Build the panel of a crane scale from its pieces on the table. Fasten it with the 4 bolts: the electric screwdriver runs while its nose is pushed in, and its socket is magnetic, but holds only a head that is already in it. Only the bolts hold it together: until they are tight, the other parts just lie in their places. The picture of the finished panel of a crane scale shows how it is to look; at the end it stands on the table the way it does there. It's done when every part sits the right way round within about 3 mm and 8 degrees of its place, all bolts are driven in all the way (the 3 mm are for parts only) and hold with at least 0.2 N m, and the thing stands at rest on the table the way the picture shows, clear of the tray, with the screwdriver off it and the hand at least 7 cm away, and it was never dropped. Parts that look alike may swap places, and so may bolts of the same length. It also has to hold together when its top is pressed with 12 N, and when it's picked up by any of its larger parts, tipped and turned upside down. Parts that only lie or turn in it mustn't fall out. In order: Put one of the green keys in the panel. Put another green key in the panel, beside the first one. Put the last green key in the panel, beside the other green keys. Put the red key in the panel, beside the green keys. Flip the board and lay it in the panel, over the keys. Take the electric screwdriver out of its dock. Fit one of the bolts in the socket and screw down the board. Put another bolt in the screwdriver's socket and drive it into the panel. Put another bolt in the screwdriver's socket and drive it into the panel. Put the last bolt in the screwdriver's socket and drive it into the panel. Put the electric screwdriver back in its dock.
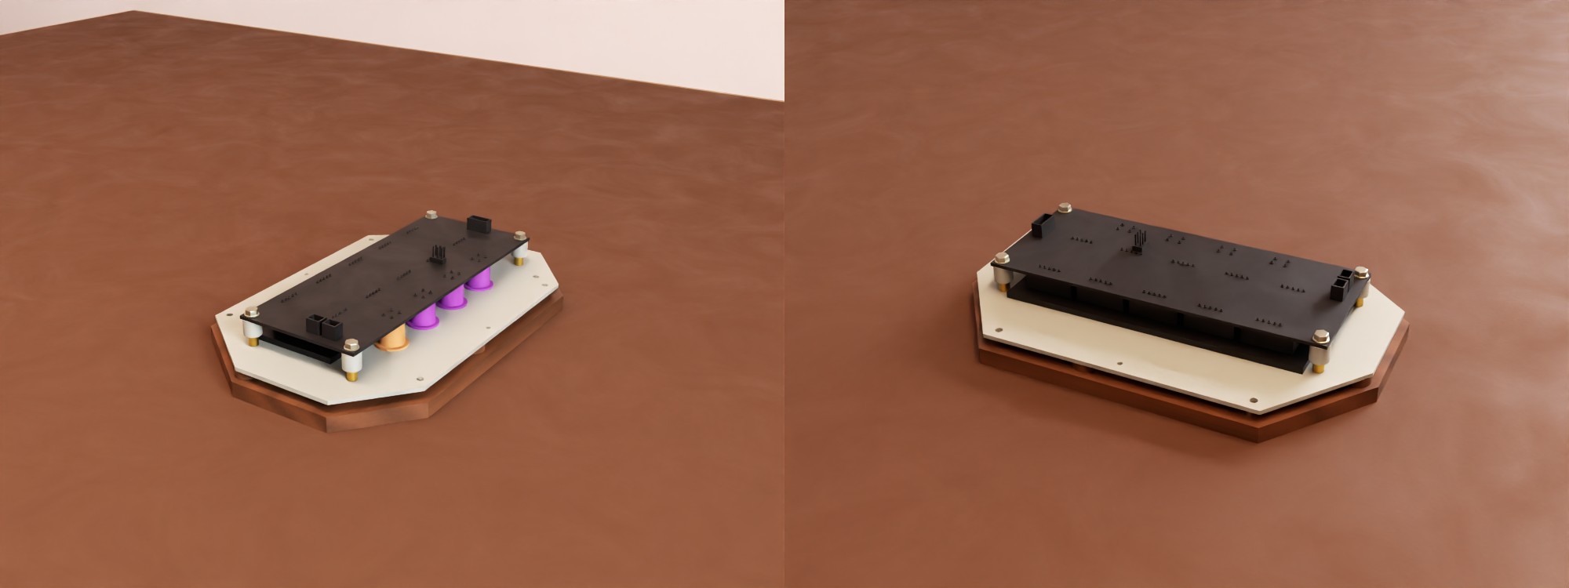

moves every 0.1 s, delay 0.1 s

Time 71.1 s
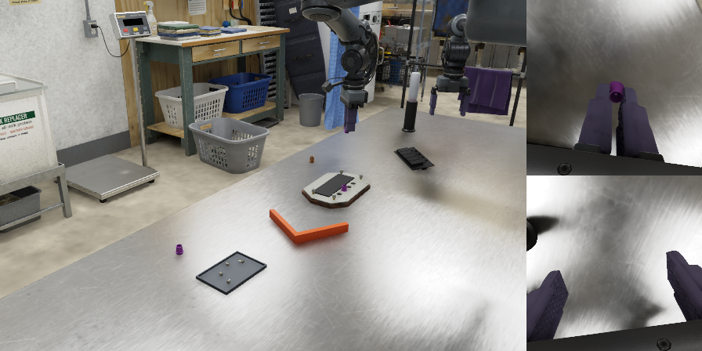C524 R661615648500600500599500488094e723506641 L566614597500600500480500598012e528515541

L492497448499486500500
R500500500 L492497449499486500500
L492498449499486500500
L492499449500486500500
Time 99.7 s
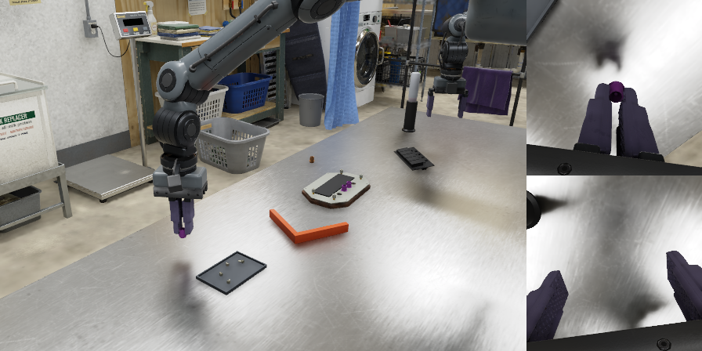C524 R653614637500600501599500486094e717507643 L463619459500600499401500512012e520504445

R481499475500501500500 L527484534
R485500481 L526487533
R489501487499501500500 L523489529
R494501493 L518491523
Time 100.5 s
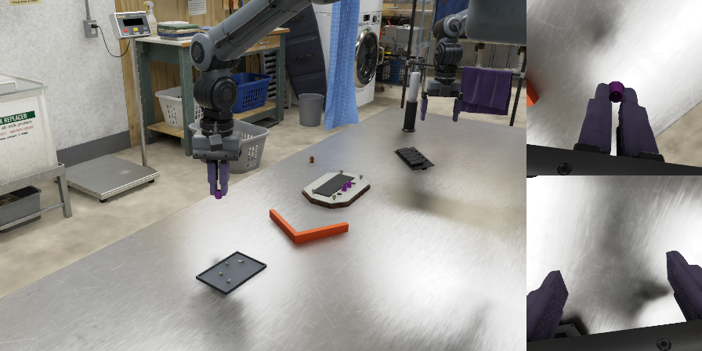C524 R647614629500600500599500485094e709510645 L475611476500600500401500512012e523500439

hold
hold
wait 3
R500499500e498495501 L500498500
R500494500 L500494500
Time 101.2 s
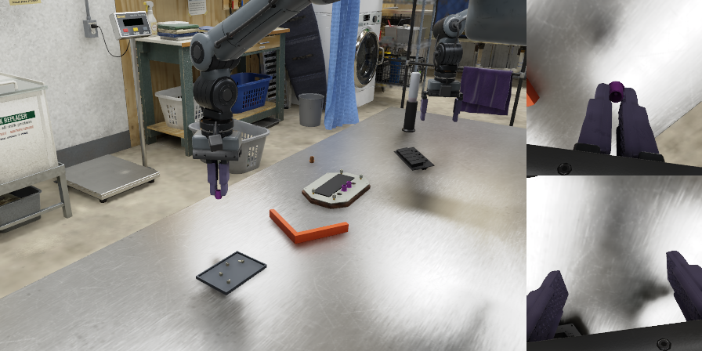C524 R647614629500600500599500485094e709509645 L476611476500600500401500512012e523499439

R499488500e500487500 L499488500e500489500
R500483500e500482500 L500483500e499482501
R499478500e500476500 L500478500e499476501
R500474500e500473500 L500474500e500473501
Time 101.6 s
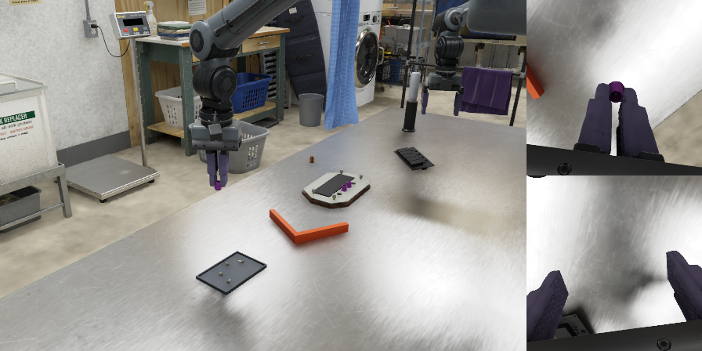C524 R647605629500600500599500485094e709501645 L475602476500600500401500512012e523492439

R500470500e500469500 L500470499e500470501
R500468500e500467499 L500468500e500468501
R500466500e500466499 L500466501e500466501
R500466500e500465498 L500466501e500466501
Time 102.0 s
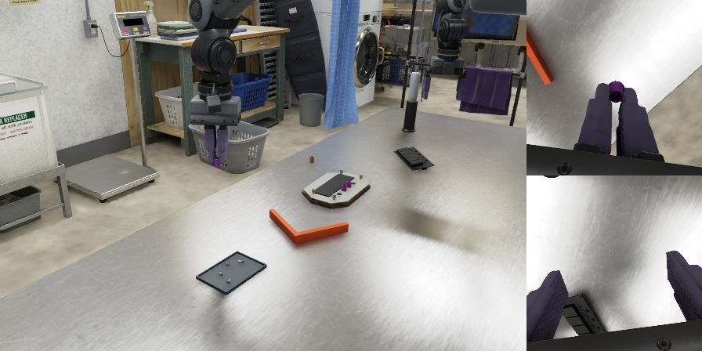C524 R647590629500600500599500485094e709487646 L475587476500600499401500513012e523478439

R500467500e500466498 L500467500e500468501
R500470500e500469497 L500470500e500470500
R500473500e500472497 L500473500e499473501
R500477500e500476497 L500477500
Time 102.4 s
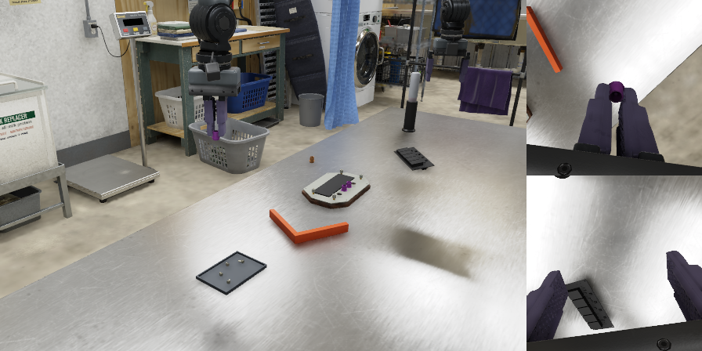C524 R647577629500600500599500485094e709473646 L475574476500600499401500512012e523464439

R500483500e500481497 L500482500
R500489500 L500489500
R500494500e501494497 L500495500
Le500500499
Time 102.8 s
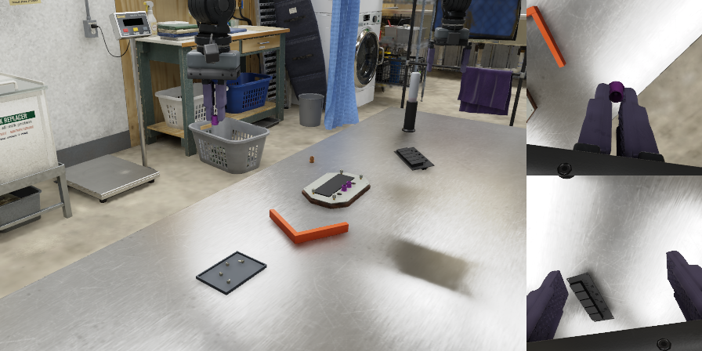C524 R647573629500600500599500485094e709468646 L475570476500600499401500513012e523458439

hold
hold
hold
R499500500
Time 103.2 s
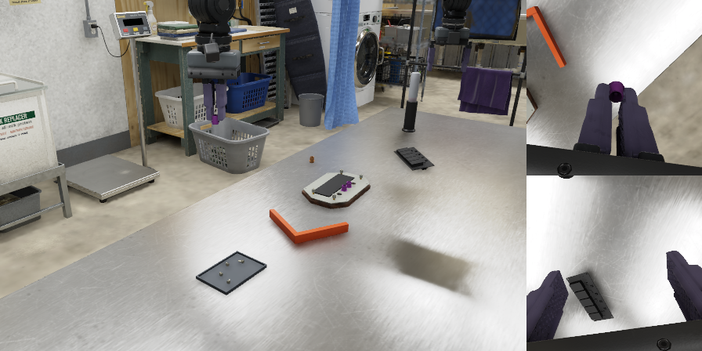C524 R647573629500600500599500485094e709468646 L475570476500600500401500513012e523459439

hold
hold
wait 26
L503501502
L512506508500501500500
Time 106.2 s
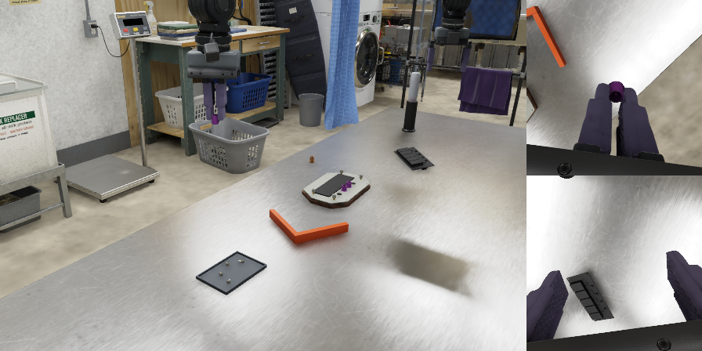C524 R647573629500600500599500485094e709468646 L476570476500600500401500512012e523459439

L522511514500502500500
L531516519500503500500
L536519523500504500500
L539520525500505500500
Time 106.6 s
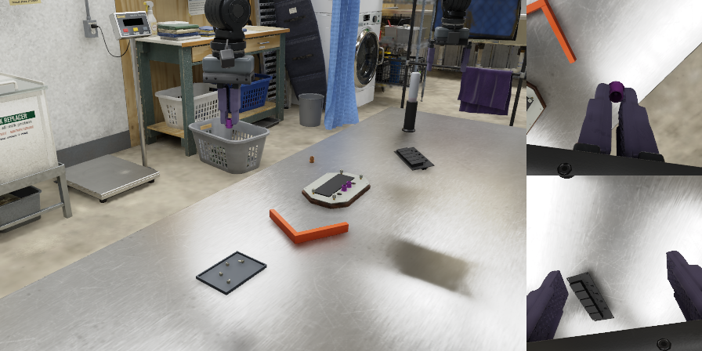C524 R647573629500600500599500485094e709468646 L488577484500600499401500517012e523460440

L539519526500505500500
L539519526500505500500
L539519526500505500500
L540518526500505499500
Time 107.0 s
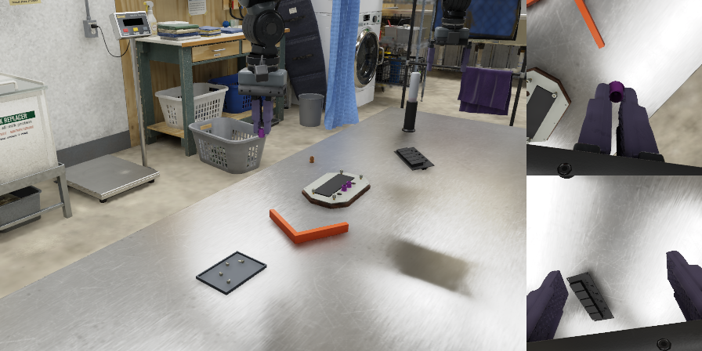C524 R647573629500600500599500485094e709468646 L503584495500600499403500524012e521469442

L540517525500506499500
L540517525500506500500
L541518524500506500500
L539518524501506500500
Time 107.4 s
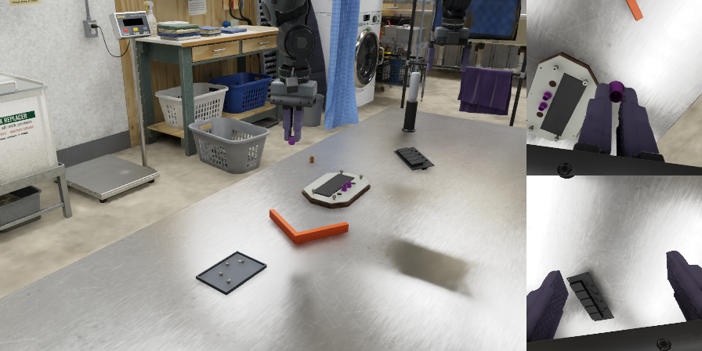C524 R647573629500600500599500485094e709468646 L523593508500600499406501533012e521481447

L537519523501506500500
L537520523500507500500
L538522524500507500500
L539523525500507500500e506536525
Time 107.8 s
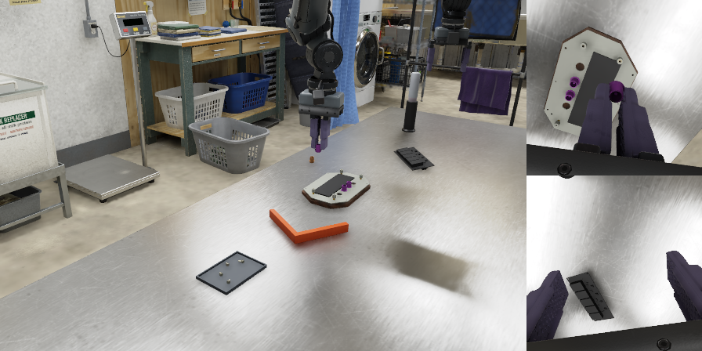C524 R647573629500600500599500485094e709468646 L537601517500600500409500542012e522497455

L538523524500507500500
L535524523500507500500
L532528521500507500500
L525531517501507500500
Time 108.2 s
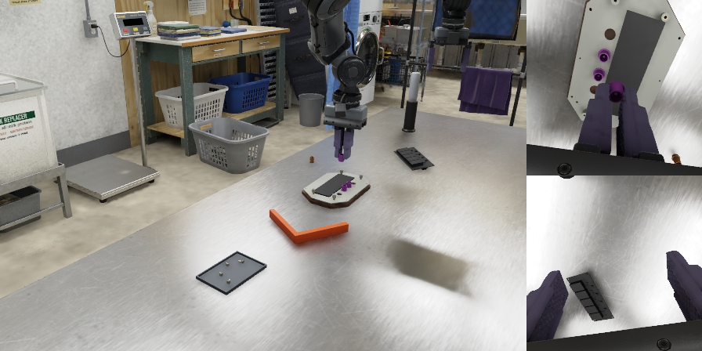C524 R647573629500600500599500485094e709468646 L553612528501600500414501551012e527512466

L518530511501506500500
L509525505500504500500
L503519502
R500500500 L500510501
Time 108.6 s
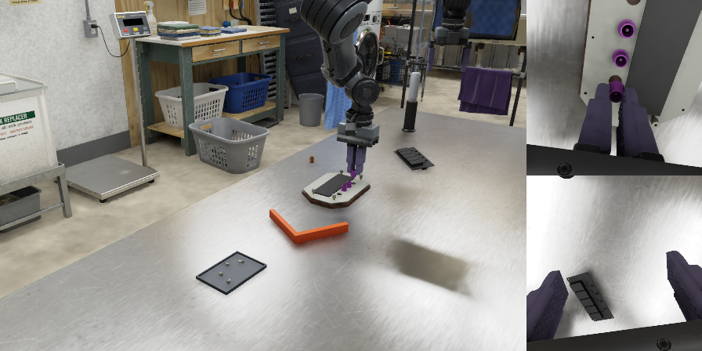C524 R647573629500600500599500485094e709468646 L560624532501600500418501558012e531519471

hold
hold
hold
hold
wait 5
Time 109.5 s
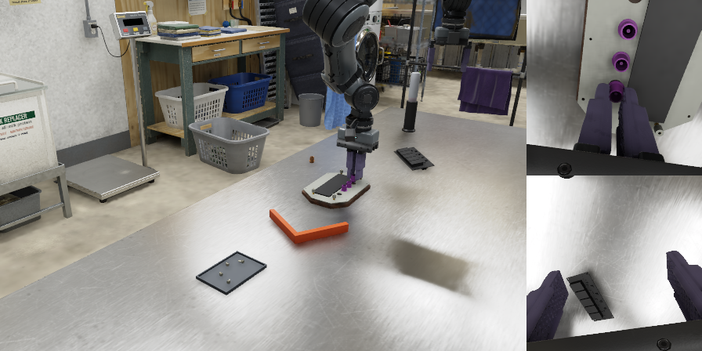C524 R647573629500600500599500485094e709468646 L560626532501600500418501558012e531519471

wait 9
L501502500
L501504501
L501503501
L501501501
L500501501
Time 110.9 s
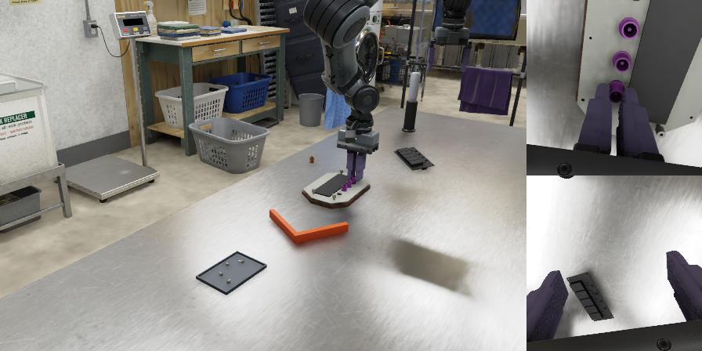C524 R647573629500600500599500485094e709468646 L560627533501600500418501558012e532520471

L501501501
L501501500
L500502500
L499503499
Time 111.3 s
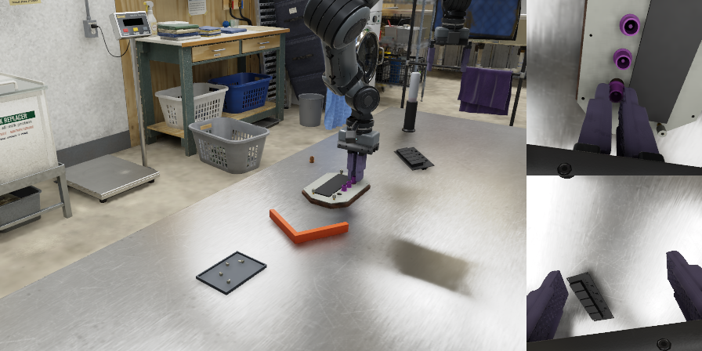C524 R647573629500600500599500485094e709468646 L560628533501600500418501558012e532520472

L500503500
hold
hold
hold
hold
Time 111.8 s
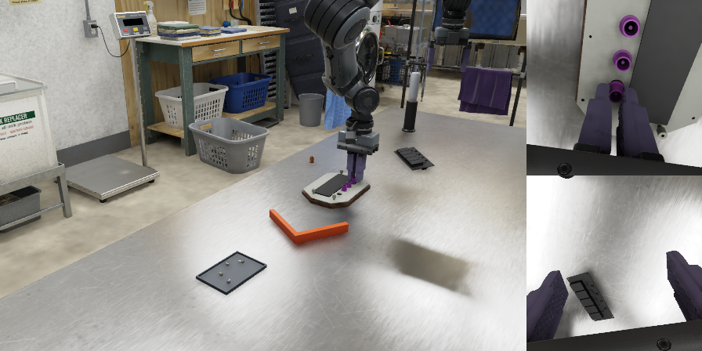C524 R647573629500600500599500485094e709468646 L560628533501600500418501558012e532520472

hold
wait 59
L501500500500500500514
L501500500500500500505
hold
